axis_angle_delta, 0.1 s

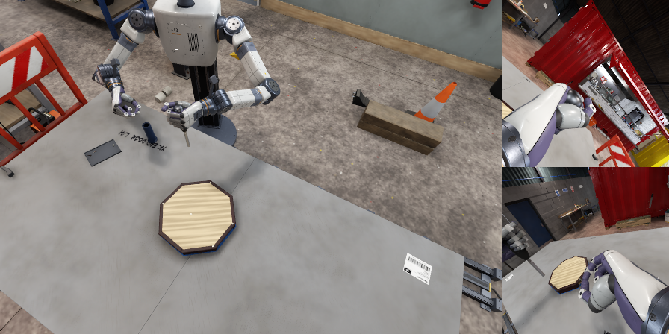R 577 -105 270, 23 84 -49, 97 -22 8, 0, tips 18 39 106, 20 51 108, 7 45 62, -11 43 56, -22 42 51. L 675 51 409, 8 -100 6, -99 -8 -15, 0, tips 36 -63 102, 20 -35 71, 5 -34 71, -9 -29 67, -21 -28 66. Base. Camera 1274 380 1048, -54 -1 -84, -9 99 5

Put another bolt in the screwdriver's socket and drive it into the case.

right position: 0.0 0.0 0.0; thumb: 0.1 0.4 -0.3; index: 0.0 -0.3 -0.3; middle: 0.0 0.0 0.0; ring: 0.0 0.0 0.0; little: 0.1 -0.1 0.1
left position: 0.0 0.0 0.1; rotation: 0.94 0.27 0.19 0.5; thumb: -0.1 -0.2 -0.1; index: 0.2 -0.8 -1.6; middle: 0.0 -1.1 -1.5; ring: -0.1 -1.3 -1.1; little: -0.2 -1.2 -2.0
base: 0.0 0.0 0.0
